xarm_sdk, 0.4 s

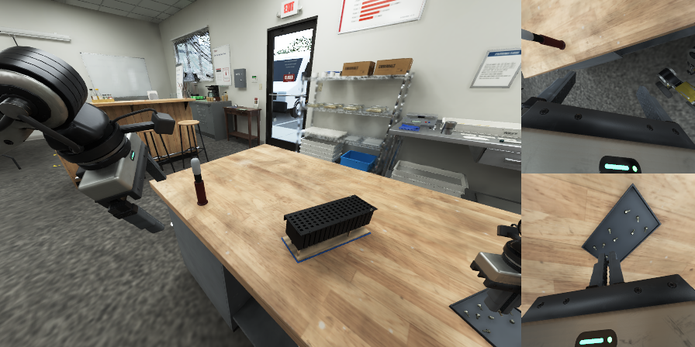R 447 -415 68, 1 -11 -99, -7 -99 11, 6. L 347 281 289, 42 0 -91, -78 -51 -36, 108. Base. Camera 129 22 482, 87 22 -45, 24 -97 0
right.set_servo_cartesian([446.9, -415.2, 67.9, 173.7, -0.8, -3.9])
right.set_gripper_position(46)
left.set_servo_cartesian([347.0, 280.8, 289.5, -158.4, -12.6, -61.7])
left.set_gripper_position(835)
base.move(0.0, 0.0, 0.0)

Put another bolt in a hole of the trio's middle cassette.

right.set_servo_cartesian([505.6, -361.3, 126.0, 164.2, -10.4, -11.3])
right.set_gripper_position(1)
left.set_servo_cartesian([347.1, 280.8, 289.3, -158.4, -12.6, -61.7])
